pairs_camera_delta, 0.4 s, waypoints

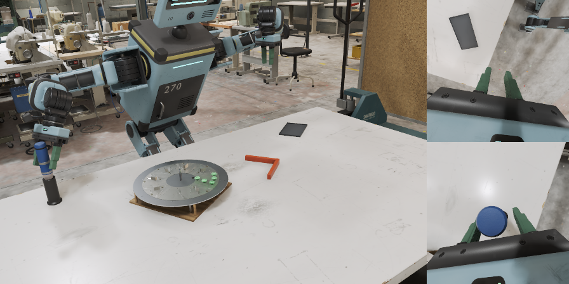R -534 69 1204, -18 98 -6, -88 -13 45, 64. L 251 -373 1754, 6 92 39, -67 -25 70, 30. Base. Camera 645, -6 -92 -39

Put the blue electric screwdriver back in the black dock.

R: position x=+0 y=-30 z=-7 rotation rx=+0.1 ry=+0.0 rz=+0.0 grip=+12 | L: position x=+0 y=+0 z=+0 | base forward=+0 left=+0 turn_left=+0.0
